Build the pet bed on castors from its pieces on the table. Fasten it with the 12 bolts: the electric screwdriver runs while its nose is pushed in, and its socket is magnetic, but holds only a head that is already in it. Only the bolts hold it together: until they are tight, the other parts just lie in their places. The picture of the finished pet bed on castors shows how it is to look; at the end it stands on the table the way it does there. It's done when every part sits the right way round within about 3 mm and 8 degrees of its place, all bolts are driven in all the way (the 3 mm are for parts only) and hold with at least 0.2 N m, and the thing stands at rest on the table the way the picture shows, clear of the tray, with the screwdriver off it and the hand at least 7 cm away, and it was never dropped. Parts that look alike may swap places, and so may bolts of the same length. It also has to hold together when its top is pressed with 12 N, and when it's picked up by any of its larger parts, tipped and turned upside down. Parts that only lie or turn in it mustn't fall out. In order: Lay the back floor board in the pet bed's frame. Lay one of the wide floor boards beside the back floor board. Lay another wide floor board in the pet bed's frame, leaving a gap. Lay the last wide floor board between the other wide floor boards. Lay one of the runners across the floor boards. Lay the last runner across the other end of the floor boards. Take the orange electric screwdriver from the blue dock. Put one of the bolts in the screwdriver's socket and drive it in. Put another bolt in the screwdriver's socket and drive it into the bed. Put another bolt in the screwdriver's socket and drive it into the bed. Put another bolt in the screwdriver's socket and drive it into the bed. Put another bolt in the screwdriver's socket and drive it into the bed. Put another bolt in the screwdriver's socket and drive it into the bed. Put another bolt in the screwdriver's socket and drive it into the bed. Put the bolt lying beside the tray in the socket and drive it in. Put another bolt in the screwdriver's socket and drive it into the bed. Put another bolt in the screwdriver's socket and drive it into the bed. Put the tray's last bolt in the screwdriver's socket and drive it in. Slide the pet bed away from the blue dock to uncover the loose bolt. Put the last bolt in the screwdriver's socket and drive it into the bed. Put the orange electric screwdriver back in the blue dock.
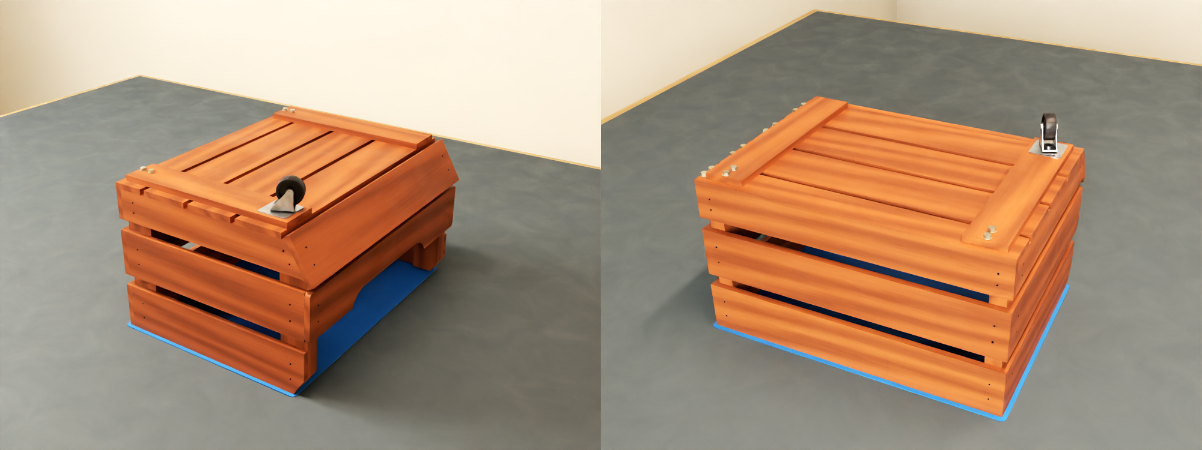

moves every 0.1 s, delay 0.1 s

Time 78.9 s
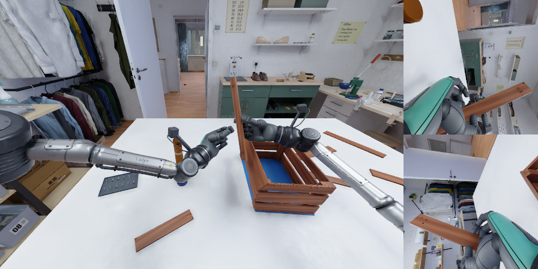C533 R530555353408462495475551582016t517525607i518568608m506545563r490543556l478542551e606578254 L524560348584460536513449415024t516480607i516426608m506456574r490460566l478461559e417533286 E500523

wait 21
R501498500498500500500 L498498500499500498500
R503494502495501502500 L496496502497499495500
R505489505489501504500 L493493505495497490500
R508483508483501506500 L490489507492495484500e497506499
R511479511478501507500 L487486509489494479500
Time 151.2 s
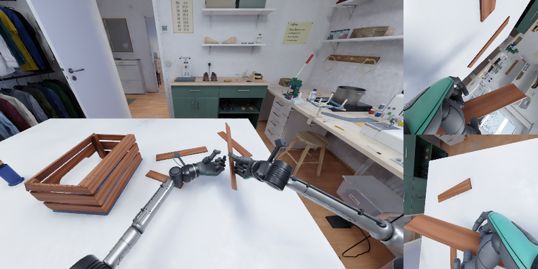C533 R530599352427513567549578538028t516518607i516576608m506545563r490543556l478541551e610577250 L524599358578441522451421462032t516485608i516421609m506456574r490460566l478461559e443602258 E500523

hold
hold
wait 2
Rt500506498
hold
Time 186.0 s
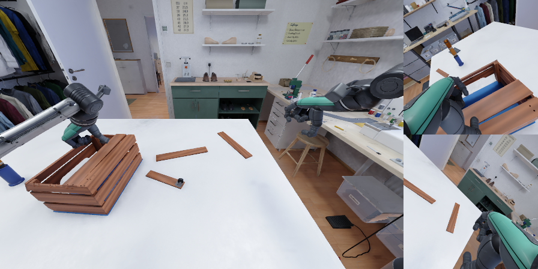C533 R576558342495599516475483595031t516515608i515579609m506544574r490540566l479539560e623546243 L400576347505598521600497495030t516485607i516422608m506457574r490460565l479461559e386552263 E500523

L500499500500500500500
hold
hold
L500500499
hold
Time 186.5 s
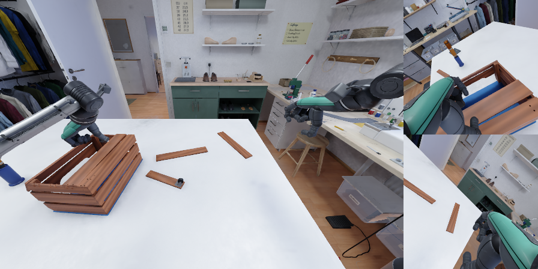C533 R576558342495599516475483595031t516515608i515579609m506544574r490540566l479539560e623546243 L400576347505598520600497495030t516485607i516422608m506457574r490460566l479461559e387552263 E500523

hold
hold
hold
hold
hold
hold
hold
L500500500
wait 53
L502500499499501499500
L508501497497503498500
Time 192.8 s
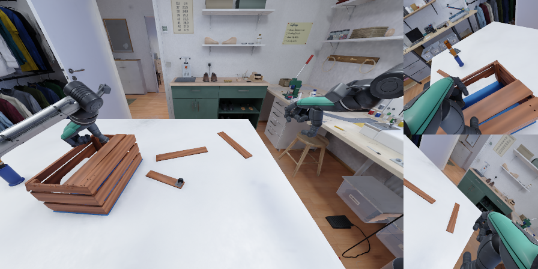C533 R576558342495599516475483595031t516515608i515579609m506544574r490540566l479539560e623546243 L400576347505598520600496494030t516485607i516422608m506457574r490460566l479461559e387552263 E500523

L517503495495507496500t500499500e500498501
L528505491491512492500
L537505488488516489500i500501500e502494504
L543506486486519488500t500496499i500504499m500500499r500500499l500500499e502488505
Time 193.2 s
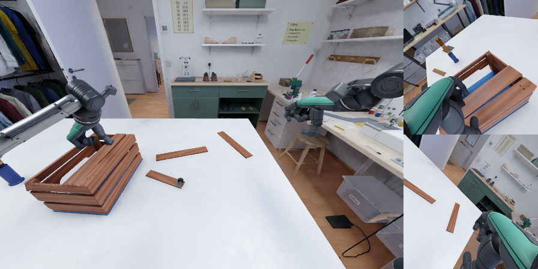C533 R576557342495599516475483595031t516515608i515579609m506544574r490540566l479539560e623546243 L411578343517598507597485480030t516484607i516422608m506457574r490460566l479461559e387551264 E500523

L543505485486519488500t500494499i500506498m500500497r500500497l500500497e501483505
L541504481485519488500t500500499i500501500m499500500r499500500l500500501e501482505
L538501478484519488500t500501500m500500501r500500501l500500501e502484504
L535499475484520488500r500500502e502485503
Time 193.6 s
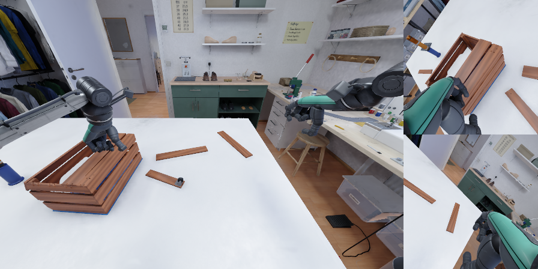C533 R576557342495599516475483595031t516515608i515579609m506544574r490540566l479539560e623546242 L429579334531593479584463460026t516482606i516425607m506457574r490460565l479461559e388544265 E500523

L532497473484520488500e502486502
L530496471484520488500e502489503
R500499500 L527494471484520488500t500499500i500501500e502489503
Re500499499 L523493471484520488500t501496499i501504499m500500498r500500498l500500499e502489502
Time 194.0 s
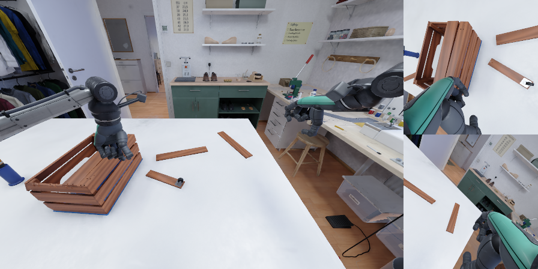C533 R576557342495599516475483595031t516515608i515579609m506544574r490540566l479539560e623546243 L442577321535579450563441450026t516482606i516424608m506457574r490460566l479461559e389539267 E500523

L519490472485520488500t501494499i501506498m500500497r500500497l500500497e502490501
L517489472486520487500t501493499i501507498m500500497r500500497l501500497e502490501
L514490473486520487500t500497500i500503500m500500497r500500497
L510488476487521486500t500503501i499497502m500500503r500500502l500500502e501493501
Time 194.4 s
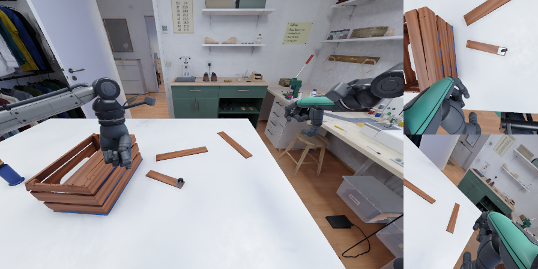C533 R576557342495599516475483595031t516515608i515579609m506544574r490540566l479539560e623546243 L449573309529561426536422449016t517475605i517431606m506457571r490460563l479461556e389536268 E500523

L506488479488521486500t500504501r500500502
L502487482490520485500
L499487483491520484500i500499500r500500502l500500502e499499498
L495490485493520484500i500501500l500500501
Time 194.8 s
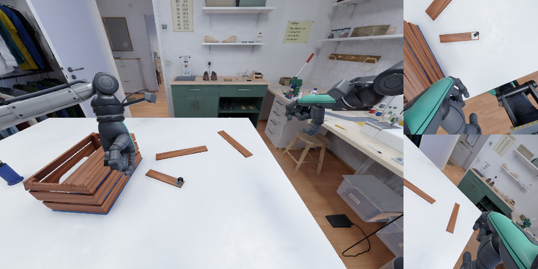C533 R576557342495599516475483595031t516515608i515579609m506544574r490540566l479539560e623546242 L450567300515544411504410456022t517479606i516427608m506457574r490460565l479461559e389534267 E500523

L492490488495519483500t500499500
L489492491496519483500t500496499i500504499m500500499r500499499l500500499
L486492495498519482500t500494499i501506498m500500497r500500497l500500497
L484495497499519482500t500493498i501507497l501500497e496501495
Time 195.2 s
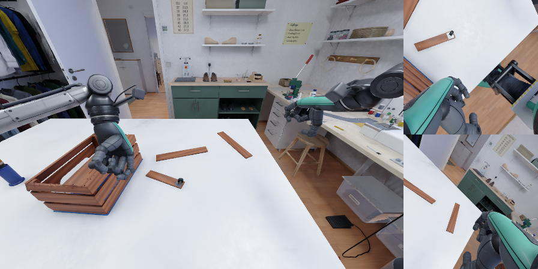C533 R576557342495599516475483595031t516515608i515579609m506544574r490540566l479539560e623546243 L445564296500537407470411465017t517476606i517431607m506456573r490460565l479461559e388537266 E500523

L481496498501519482500i501504499m500500497r500500497
L479498500503518482500t500503501i499497502m500500502r500500502l500500502e494496492
L476501501504518481500t500504502r500500502l500500502e493495491
L475502503506518481500
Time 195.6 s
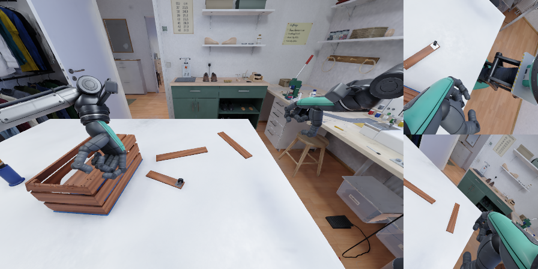C533 R576557342495599516475483595031t516515608i515579609m506544574r490540566l479539560e623546243 L436563296485542410440425474016t517475606i517431607m506457573r490460565l479461558e386535263 E500523

L474503504507518482500i500499500r500500501l500500501e494497491
L472505504508518482500i500501500
L470507504510519482500t500499499e493498490
L469510505511519483500t501496499i501504499m500500499r500500499l500500499
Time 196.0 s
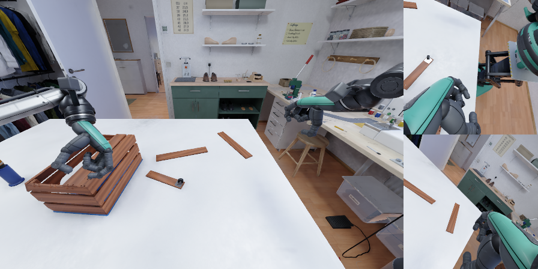C533 R576557342495599516475483595031t516515608i515579609m506544574r490540566l479539560e623546243 L424566299476557421417446486017t517476607i517431608m506457574r490460566l479461559e383535259 E500523

L470510508513518484500t501494498i501506498m500500497r500500497l500500497
L471511512515516485500t501493499i501506498l501500497
L472514515517515487500t500501501i500499501m500500502r500500502l500500502
L474515518520514489500m500500502r500500502l500500502e496500492
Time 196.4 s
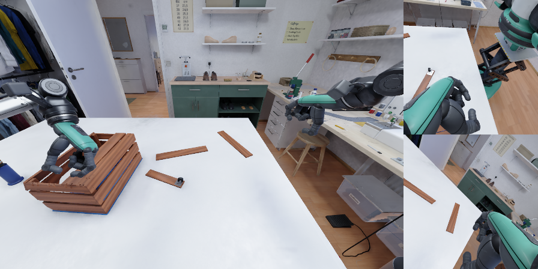C533 R576556342495599516475483595031t516515608i515579609m506544574r490540566l479539560e623546243 L412571304474577442406467498008t518470605i518436606m506457572r490460564l479461557e380536255 E500523

L475516519521513490500m500500502
L477515519521513490500t500501500m500500501r500500501l500500501
L479516517519511491500
L484511514514508493500
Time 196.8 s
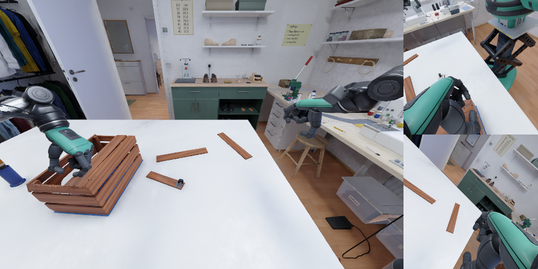C532 R576558343495599516475483595031t516515608i515579609m506544574r490540566l479539560e623547243 L402580314479593471402480508013t517473606i518433608m506457574r490460566l479461560e379539252 E500523

L491506508509505496500
L496502503
hold
hold
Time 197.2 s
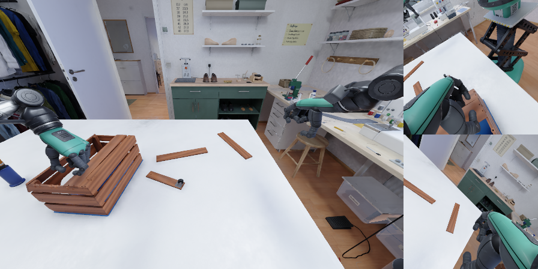C532 R576558343495599516475483595031t516515608i515579609m506544574r490540566l479539560e623546243 L400582316481596479402483510013t517473606i518433608m506457574r490460566l479461560e378539251 E500523

hold
hold
hold
hold
hold
hold
L500500500
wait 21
L500500500
L500502500
L501505500
L500509500
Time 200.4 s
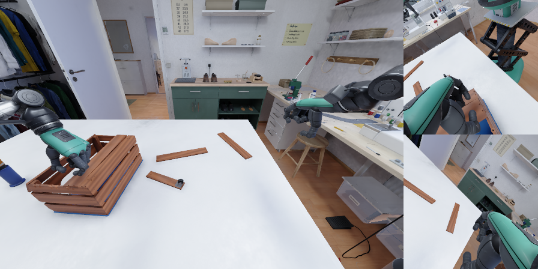C532 R576558343495599516475483595031t516515608i515579609m506544574r490540566l479539560e623546243 L400583316481596479402483510013t517473606i518433608m506457574r490460566l479461560e378540251 E500523

L500512500
L500513501
L500512501
L500510500
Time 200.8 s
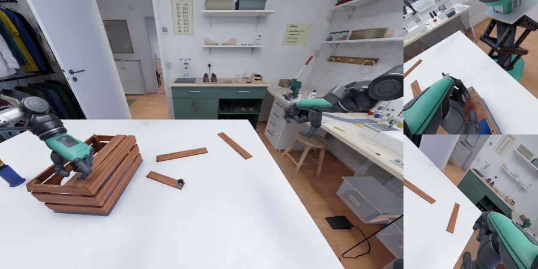C532 R576558343495599516475483595031t516515608i515579609m506544574r490540566l479539560e623546243 L400588317481596479402483510013t517473606i518433608m506457574r490460566l479461560e378541251 E500523

L500508499
L500505500
L500502500
hold
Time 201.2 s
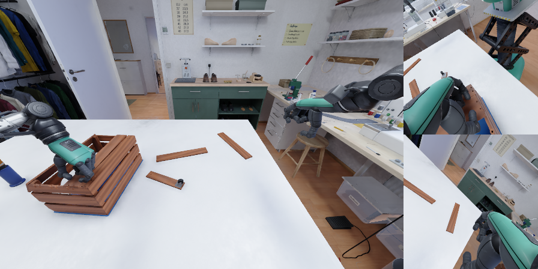C532 R576558343495599516475483595031t516515608i515579609m506544574r490540566l479539560e623546243 L400591317481596479402483510013t517473606i518433608m506457574r490460566l479461560e378542251 E500523

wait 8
L500500500
hold
L500501500
hold
hold
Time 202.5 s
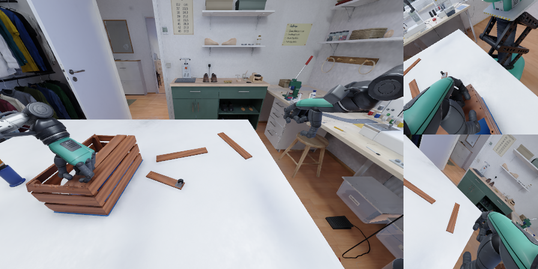C532 R576558343495599516475483595031t516515608i515579609m506544574r490540566l479539560e623546243 L400591317481596479402483510013t517473606i518433608m506457574r490460566l479461560e378542251 E500523

L500500499
L499501499
hold
L498501500
Li499500500
L497500500
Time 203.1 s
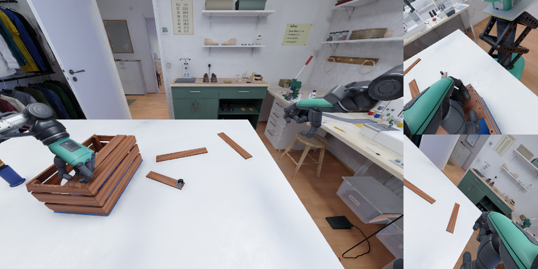C532 R576558343495599516475483595031t516515608i515579609m506544574r490540566l479539560e623546243 L399591317481596479402483510013t517473606i518433607m506457574r490460566l479461560e378542251 E500523

hold
L498501500
hold
hold
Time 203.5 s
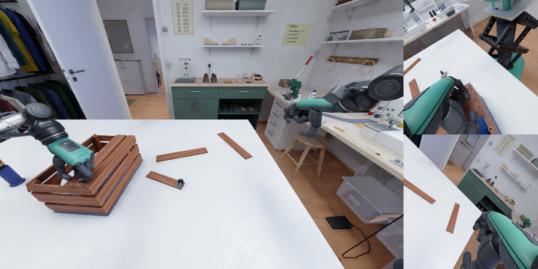C532 R576558343495599516475483595031t516515608i515579609m506544574r490540566l479539560e623546243 L399591317482596479402483510013t517473606i517433607m506457574r490460566l479461560e378542251 E500523

Li500500501
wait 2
Le501524501
hold
L498501500500500500500
L498500500
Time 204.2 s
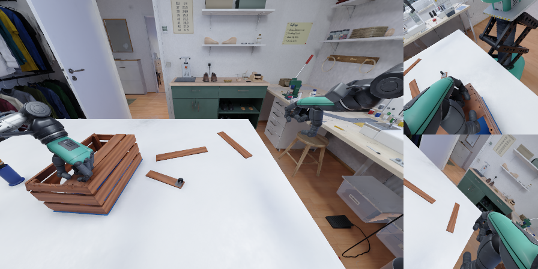C533 R576557342495599516475483595031t516515608i515579609m506544574r490540566l479539560e623546243 L399590316482596479402484510013t517473606i517434607m506457574r490460566l479461560e378547250 E500523

hold
hold
hold
hold
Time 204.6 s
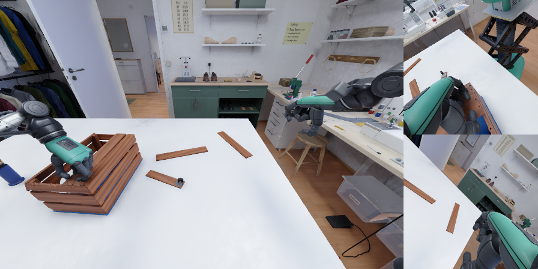C533 R576557342495599516475483595031t516515608i515579609m506544574r490540566l479539560e623546243 L399590316482596479402484511013t517473606i517434608m506457574r490460566l479461560e378547251 E500523

Li499499501
hold
hold
Li499498501
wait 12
Li499498501
hold
hold
hold
hold
hold
L500500500
hold
L499500500i499498501
L498500500
hold
L498501500
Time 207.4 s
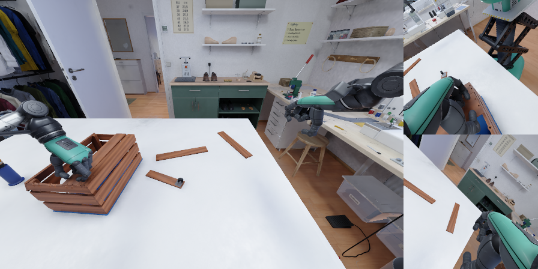C533 R576557342495599516475483595031t516515608i515579609m506544574r490540566l479539560e623546243 L398590316482596480402484511014t517473606i517432608m506457574r490460566l479461560e378547250 E500523

hold
hold
L499501500i500501500
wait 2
Le503513502
hold
Li500501499
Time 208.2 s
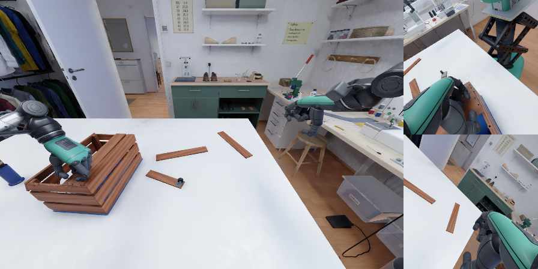C533 R576558342495599516475483595031t516515608i515579609m506544574r490540566l479539560e623546243 L398590316482596480402484511013t517473606i517433608m506457574r490460566l479461560e379550251 E500523

hold
hold
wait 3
Li500500501
hold
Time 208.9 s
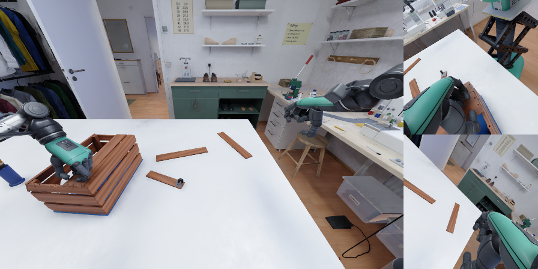C532 R576558342495599516475483595031t516515608i515579609m506544574r490540566l479539560e623546243 L398591316482596479402483511013t517473606i517433608m506457574r490460566l479461560e379551251 E500523

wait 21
L499500500
hold
L498501500
L498501500
Li499500500
hold
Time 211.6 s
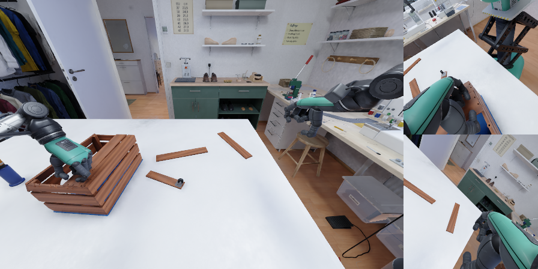C532 R576558342495599516475483595031t516515608i515579609m506544574r490540566l479539560e623546243 L397591316482596480402484511013t517473606i517433608m506457574r490460566l479461560e379551251 E500523

hold
L499500500
Le502510502
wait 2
Li500499500
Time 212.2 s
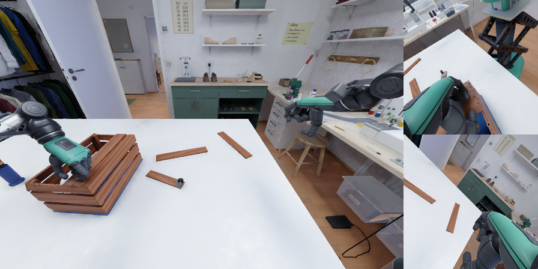C533 R576557342495599516475483595031t516515608i515579609m506544574r490540566l479539560e623546243 L397590316482596479402484511013t517473606i517434607m506457574r490460566l479461560e379553251 E500523

hold
hold
Li500500501
hold
hold
hold
hold
hold
hold
hold
Li499499500
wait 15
L500498500
L500495500
L501489500
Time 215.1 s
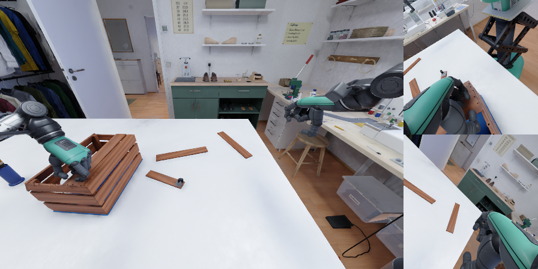C533 R576557342495599516475483595031t516515608i515579609m506544574r490540566l479539560e623546243 L397590316482596479402483511013t517473606i517433608m506457574r490460566l479461560e379552251 E500523

L501485502i500501500
L501483507
L501483513
L501483518e511492521
